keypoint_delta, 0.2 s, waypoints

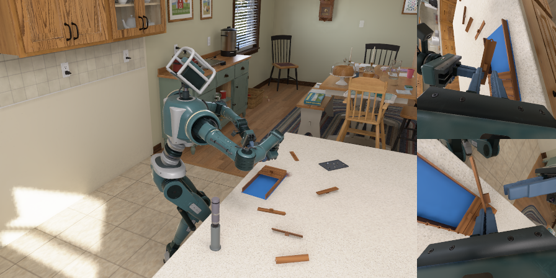R 303 860 1753, -19 85 50, -30 -53 79, 2. L 252 839 1793, 29 53 -80, -19 85 49, 21. Base. Camera 985, 0 39 92, 100 0 0

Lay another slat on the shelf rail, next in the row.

R500500500498498503501503496 L500503497500499500501499500 B500500500
